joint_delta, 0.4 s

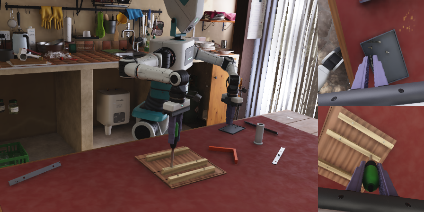R joints 91 104 -88 82 -91 93 -3, 263 -676 160, -1 -1 -100, -32 -95 1, 30. L joints 75 19 -94 97 -105 82 132, 413 33 28, 0 -1 -100, 79 -61 1, 12. Torso joints 342. Base. Camera 589 -1949 702, -29 91 -29, 95 31 5

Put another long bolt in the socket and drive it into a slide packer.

R498503493501502490498470 L492497495495492493500500 B500500500
